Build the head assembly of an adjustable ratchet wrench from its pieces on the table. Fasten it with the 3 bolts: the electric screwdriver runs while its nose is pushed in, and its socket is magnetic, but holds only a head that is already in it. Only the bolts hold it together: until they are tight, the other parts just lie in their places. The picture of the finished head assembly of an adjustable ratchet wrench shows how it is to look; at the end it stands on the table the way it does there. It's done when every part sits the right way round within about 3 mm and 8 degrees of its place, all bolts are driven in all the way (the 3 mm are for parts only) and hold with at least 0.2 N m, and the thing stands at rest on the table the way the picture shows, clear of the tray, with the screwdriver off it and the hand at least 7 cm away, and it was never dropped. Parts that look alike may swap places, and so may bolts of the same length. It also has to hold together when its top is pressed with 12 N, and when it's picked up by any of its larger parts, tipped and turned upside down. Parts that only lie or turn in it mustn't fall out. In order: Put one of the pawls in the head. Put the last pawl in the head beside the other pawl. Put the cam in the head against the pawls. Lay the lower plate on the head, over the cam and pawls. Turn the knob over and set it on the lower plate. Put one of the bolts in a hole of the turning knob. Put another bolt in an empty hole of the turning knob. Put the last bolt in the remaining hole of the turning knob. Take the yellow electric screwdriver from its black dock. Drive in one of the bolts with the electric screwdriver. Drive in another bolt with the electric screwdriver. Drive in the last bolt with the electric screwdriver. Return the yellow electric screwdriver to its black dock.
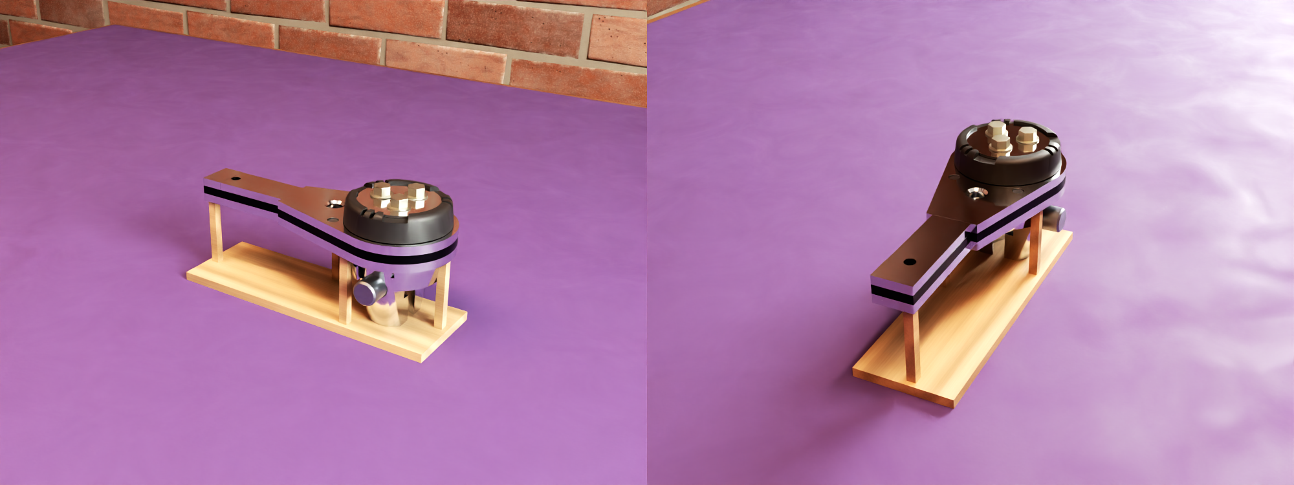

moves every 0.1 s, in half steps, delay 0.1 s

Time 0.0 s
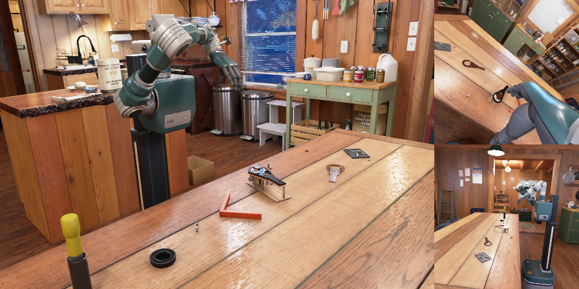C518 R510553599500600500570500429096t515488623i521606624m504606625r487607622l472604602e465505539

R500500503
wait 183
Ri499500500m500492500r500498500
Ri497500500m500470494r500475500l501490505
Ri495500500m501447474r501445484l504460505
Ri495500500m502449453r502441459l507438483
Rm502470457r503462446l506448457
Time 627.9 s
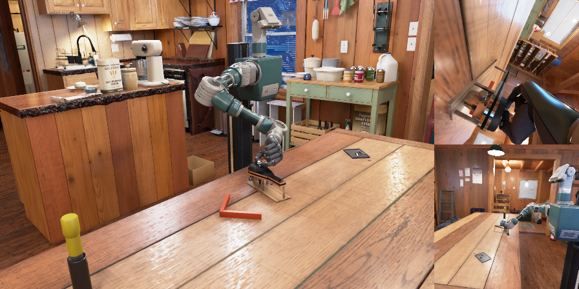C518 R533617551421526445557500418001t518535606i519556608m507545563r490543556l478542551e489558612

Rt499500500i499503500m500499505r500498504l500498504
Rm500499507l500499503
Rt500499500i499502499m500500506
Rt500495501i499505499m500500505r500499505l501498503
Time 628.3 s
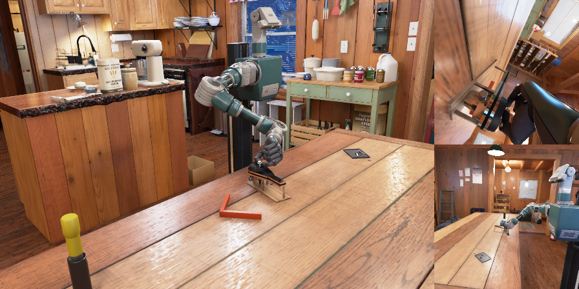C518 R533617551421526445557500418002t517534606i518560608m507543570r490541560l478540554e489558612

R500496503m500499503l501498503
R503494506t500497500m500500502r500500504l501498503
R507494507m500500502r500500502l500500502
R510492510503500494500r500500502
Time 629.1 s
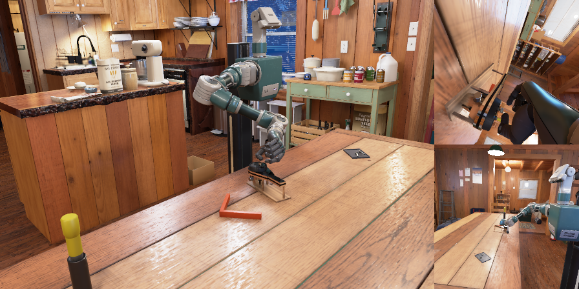C518 R536614553426542448557500418009t518530606i518564607m507543574r490540566l479539559e485556614

R497482500526500461500l500500501
R496480498526500464500
R496482498525500465500
R496486498519500471500
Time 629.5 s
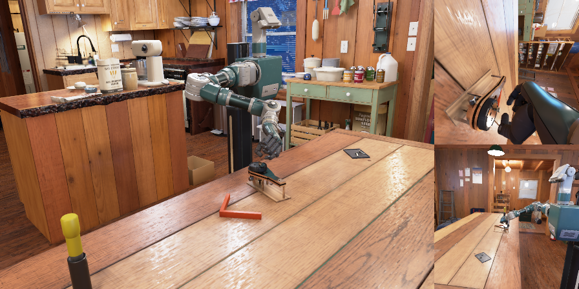C518 R536612553441569459557500418009t518530606i518564607m507543574r490540566l479539560e475554620

R497490500512500481500
R500494500506500492500
hold
hold
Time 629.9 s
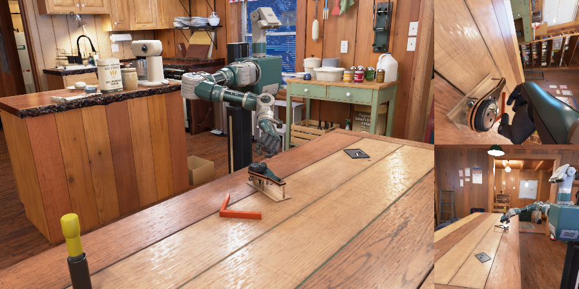C518 R536611553447577463557500418009t518530606i518564607m507543574r490540566l479539560e472553622

hold
hold
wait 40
R501496504501498499500
R503494506501494499500t500503499i500498499m500500499r500500499l500500499
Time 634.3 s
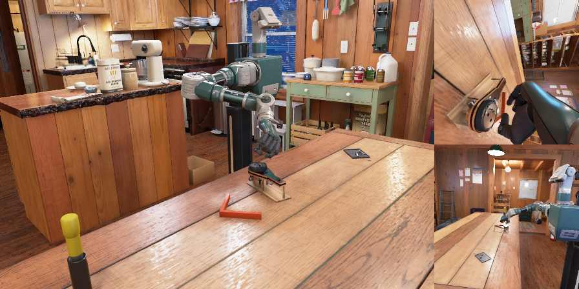C518 R536611553448577463558500418009t518530606i518564607m507543574r490540566l479539560e472553622

R508488509500486497500t500505498i501495498m500500497r500500497l501500497
R515480513502476496500t500505498
R521474516506466494500t500504499m500500497r500500497l501501497
R526468516509456492500i500498500m500500497r500500497l501500497
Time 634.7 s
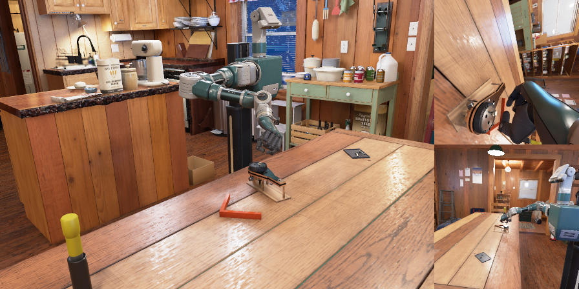C518 R539607555456579457570500429001t518535604i519560606m507543571r490540563l479539557e468553625

R531466518510450490500t500502500i500498500m500500497r500500497l500500498
R533466521512446492500t500496502i499502502m500500502r500500502l500500504
R533472521511444495500l499501504
R533480521511444495500r500500503
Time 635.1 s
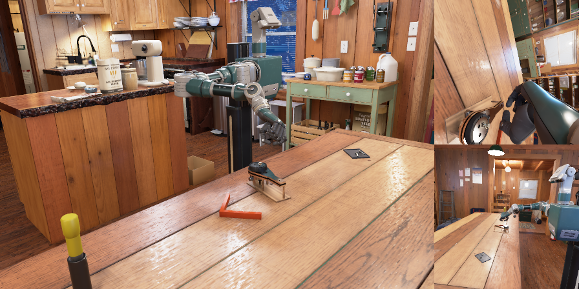C518 R547601558479584451592501461003t518534606i518561607m507543571r490540563l479540558e463553630

R535488522514444495500m499500502r500500502l500500501
R535492522513444496500m499500502r500500502
R536496524514444498500m500500502
R535500525514444500500m500501502
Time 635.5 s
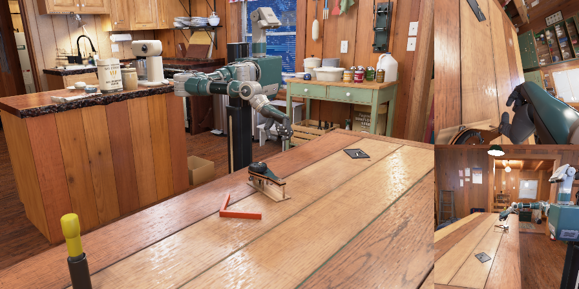C518 R555600562501589455600500502005t518532606i518562608m506543573r490540565l479540559e465553628

R533500524513444502500
R532500522514444503500
R533500524513444505500
R535498525513444505500e555490459
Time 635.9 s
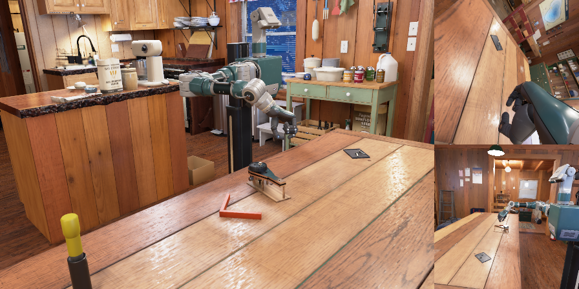C518 R563600567515593467591500542006t518532606i518562608m506544574r490540566l479540559e473552621

R535498525513444507500
R538500525511444509500e572488457
R538502522510444510500
R536500521508446512500e583490463
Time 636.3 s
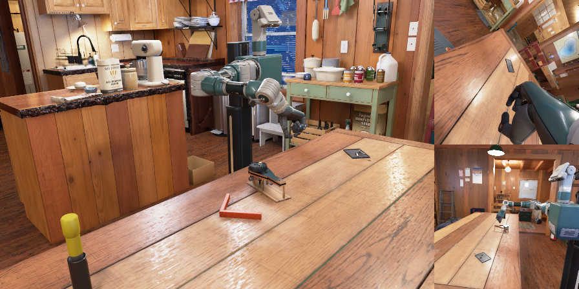C518 R571600572520597483566500575006t518532606i518562608m506544574r490540566l479540559e487550612

R535500522508446512500
R536498524505444511500e591492471
R536502524504444513500
R536500524502446514500
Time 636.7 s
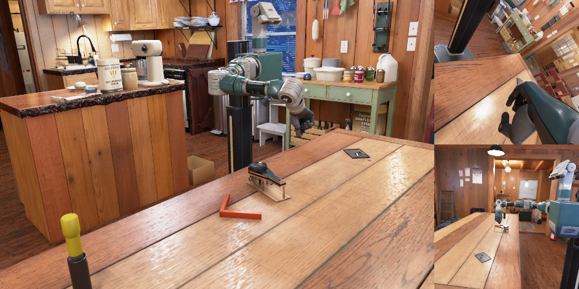C518 R579601577516599495529500596006t518532606i518562608m506544574r490540566l479540559e506548606

R533502524501446516500e594494488
R533496524500444514500
R533498526500444514500
R533500526497446514500
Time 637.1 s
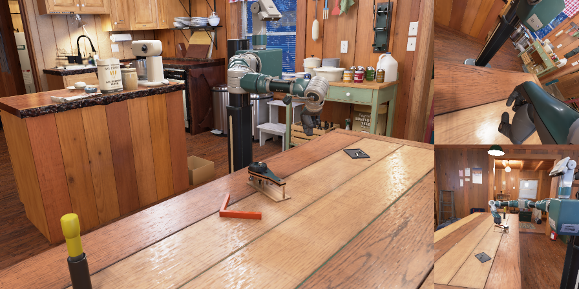C518 R585601582506600501488500599006t518532606i518562608m506544574r490540566l479540559e525547604

R533502524495446513500e580490506
R535510525495444513500
R535526528494444514500
R533544526493446513500
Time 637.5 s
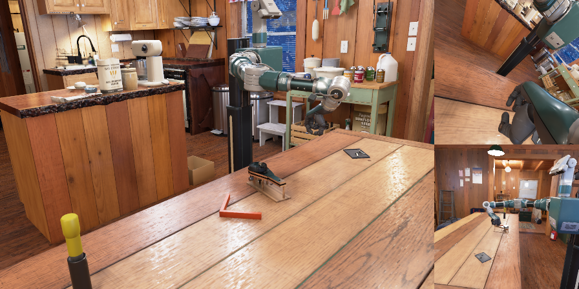C518 R593604586497600498449500586006t518532606i518562608m506544574r490540566l479540559e541547606

R533554524491446511500
R531566523490446510500e558518514
R529568522490450507500
R525558518491460505500
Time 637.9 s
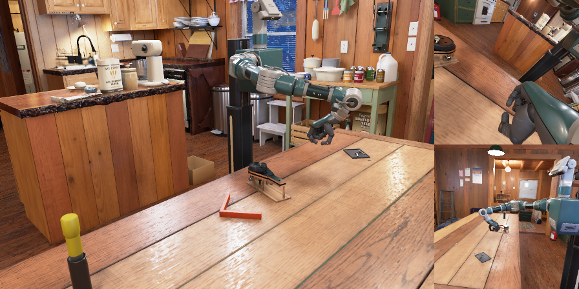C518 R599618590492599490420500560006t518532606i518562608m506544574r490540566l479540559e552551609

R519544515493470504500
R511530512494480503500
R507514507497488500500e511502500
R503504506
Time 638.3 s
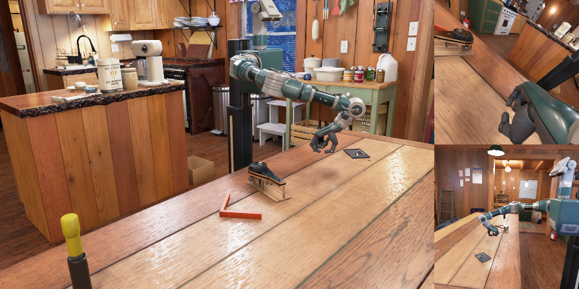C518 R602625592492598485411500546006t518532606i518562608m506544574r490540566l479540559e557553611

hold
hold
hold
hold
B500501501
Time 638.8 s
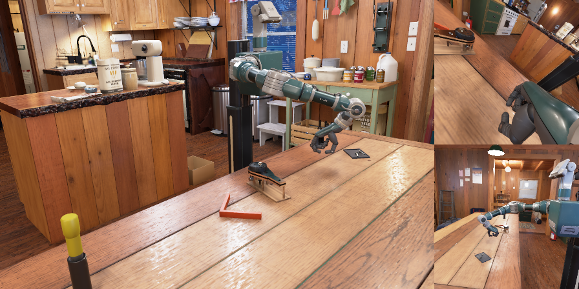C518 R603625592492599485411500545006t518532606i518562608m506544574r490540566l479540559e557553611

B500504510
R500500503 B501511526
B501518544
B501524557
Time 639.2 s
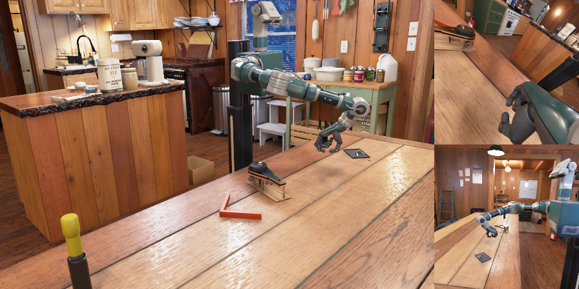C518 R615625599494599484408500539006t518532606i518562608m506544574r490540566l479540559e568553615

B501526564
B502526563
B502522556
B501517542
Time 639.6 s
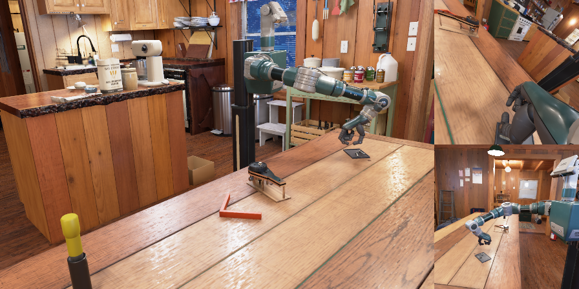C518 R646625623496598483402500521006t518532606i518562608m506544574r490540566l479540559e597553629

B500510525
hold
hold
hold
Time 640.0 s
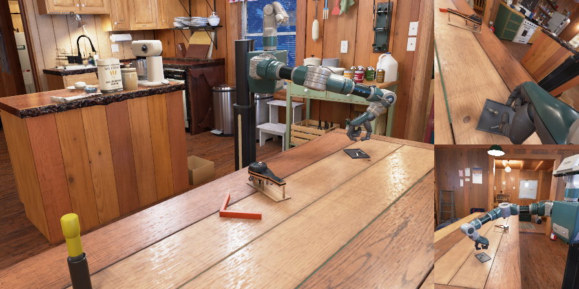C518 R652625629497598483401500517006t518532606i518562608m506544574r490540566l479540559e603553633

hold
hold
hold
hold
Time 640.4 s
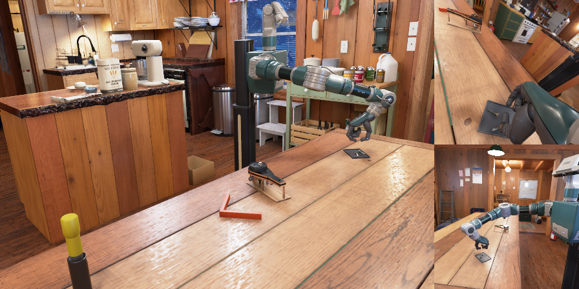C518 R652625628497599483401500517006t518532606i518562608m506544574r490540566l479540559e603553633

hold
hold
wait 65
R497504500
R493518496
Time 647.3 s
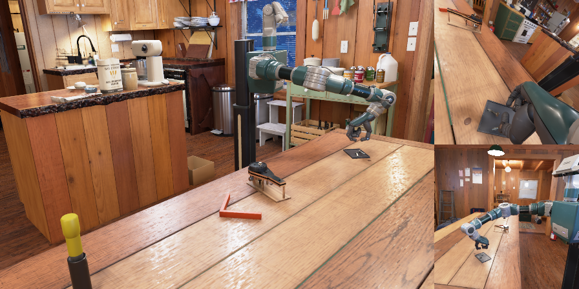C518 R652626628497599483401500517006t518532606i518562608m506544574r490540566l479540559e603553633

R489536488
R486554483
R488554484
R492538494
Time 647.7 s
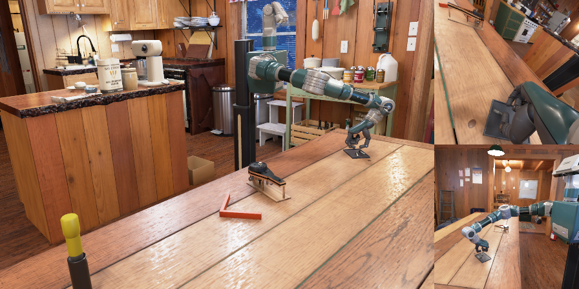C518 R649636625497599483402500517006t518532606i518562608m506544574r490540566l479540559e602559633

R497518503
R498506504
R500500503
hold
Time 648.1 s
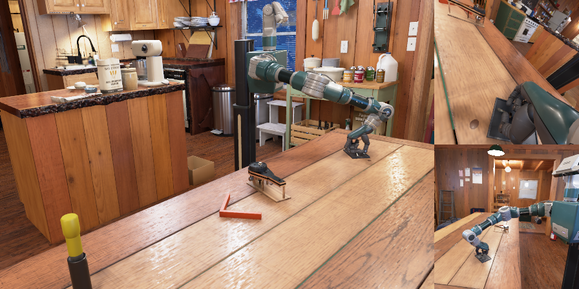C518 R649638625497599483401500517006t518532606i518562608m506544574r490540566l479540559e602560634

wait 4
R500500503
hold
R501502504
R503504506
hold
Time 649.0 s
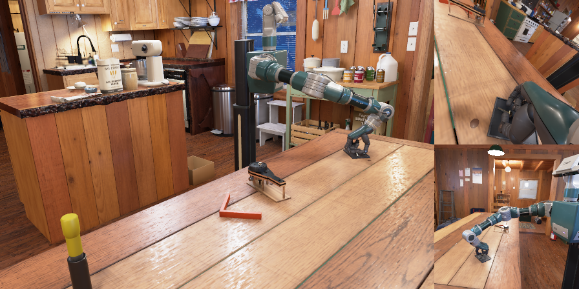C518 R650639625497599483401500517006t518532606i518562608m506544574r490540566l479540559e603561635

R501502504
hold
R498502504
R497502503
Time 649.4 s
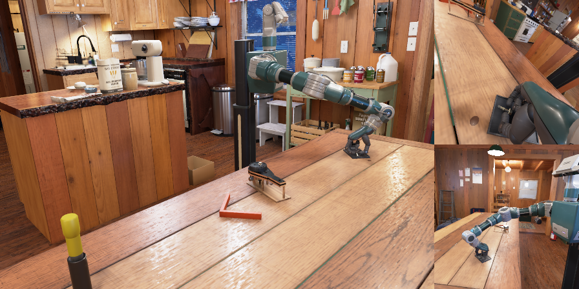C518 R650640625497599483401500517006t518532606i518562608m506544574r490540566l479540559e603561635

R497504503
hold
R500502503
R500502503
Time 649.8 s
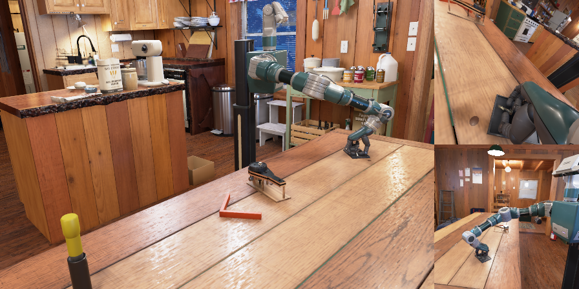C518 R650640625497599483401500517006t518532606i518562608m506544574r490540566l479540559e603562635

R500504503
R500498503
hold
hold
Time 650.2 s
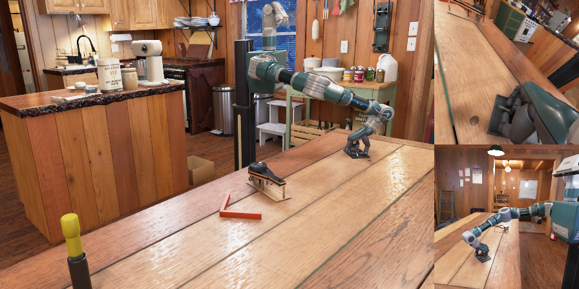C518 R650640626497599483401500517006t518532606i518562608m506544574r490540566l479540559e604562635

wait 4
Rt500502500i500498500
R499500501t500505500i501495500
R500502503
R500504503i501495500
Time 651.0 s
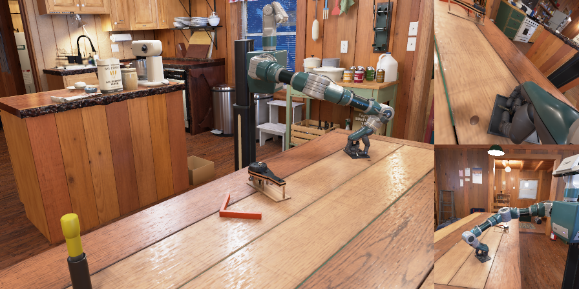C518 R650641626497599483401500517000t518536606i519558608m506544574r490540566l479540559e604562636

Ri500495500
R497500503499502499500i500496500
R497500503t500497500i500500499
R499500501500500500500t500500498i500498498m500500498r500501499l500500499
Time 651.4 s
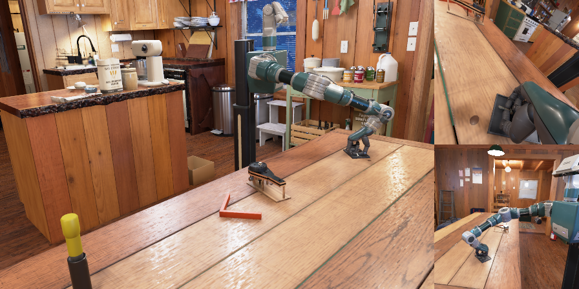C518 R650641626497598483402501518000t518536606i519555608m506544574r490540566l479540559e603562635

Rt501503497i501497497m500500497r500500497l500500497
Ri501497499m500500497
Rt500504499i500497499m500500497r500500497
Rm500500497r500500497l501501498
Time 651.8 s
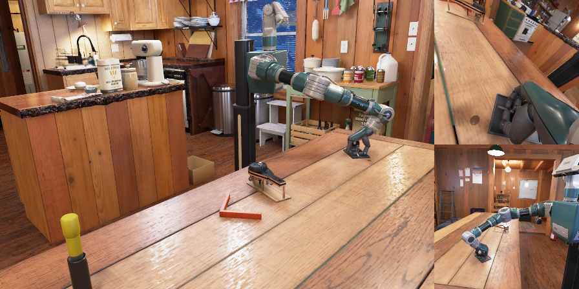C518 R650641625497598483402500518000t518537605i519554607m506544571r490540562l479540556e604562636

Rt500504499i500496499m500500497l501501498
Rm500500497r500500497l501501498
Rm500500497l500500498
Rt501505499i501496498m500500497r500501497l500500498
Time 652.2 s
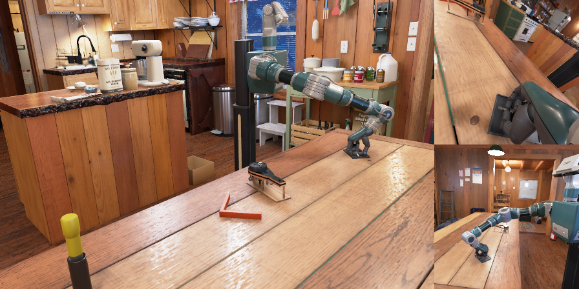C518 R650641625497598483402500518000t518537605i519553607m506544567r491540559l479541554e604562636

Rm500500497l500500498
Rm500500497l500501498
Ri501495498m500501498r499501499
Rm500501498
